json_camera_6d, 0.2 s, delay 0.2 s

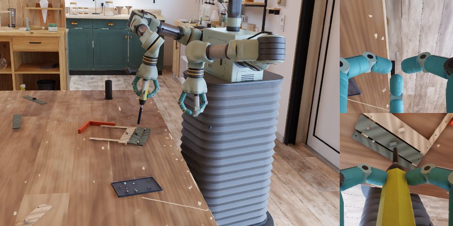R -115 -66 1749, -20 92 33, 7 -33 94, 25, tips 0 -20 132, 17 10 133, -18 11 132. L 89 8 1562, -4 95 30, 79 -16 60, 15, tips 0 16 133, 13 -7 133, -14 -8 133. Base. Camera 644, 4 -95 -30
{"right": {"position": [-0.115, -0.066, 1.749], "rotation": [-0.978, -0.210, 0.004, 0.073, -0.325, 0.943], "gripper": 0.025, "thumb": [0.000, -0.020, 0.132], "index": [0.017, 0.010, 0.133], "middle": [-0.018, 0.011, 0.132]}, "left": {"position": [0.089, 0.008, 1.562], "rotation": [-0.617, -0.254, 0.745, 0.786, -0.155, 0.598], "gripper": 0.015, "thumb": [0.000, 0.016, 0.133], "index": [0.013, -0.007, 0.133], "middle": [-0.014, -0.008, 0.133]}, "base": [0.000, 0.000, 0.000]}

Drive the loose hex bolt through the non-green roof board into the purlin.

{"right": {"position": [-0.096, -0.044, 1.702], "rotation": [-0.965, -0.143, -0.222, -0.157, -0.365, 0.918], "gripper": 0.010, "thumb": [0.000, -0.012, 0.126], "index": [0.003, 0.003, 0.123], "middle": [-0.003, 0.003, 0.122]}, "left": {"position": [0.089, 0.008, 1.562], "rotation": [-0.617, -0.255, 0.745, 0.786, -0.156, 0.598], "gripper": 0.015, "thumb": [0.000, 0.016, 0.133], "index": [0.013, -0.007, 0.133], "middle": [-0.014, -0.008, 0.133]}, "base": [0.000, 0.000, 0.000]}
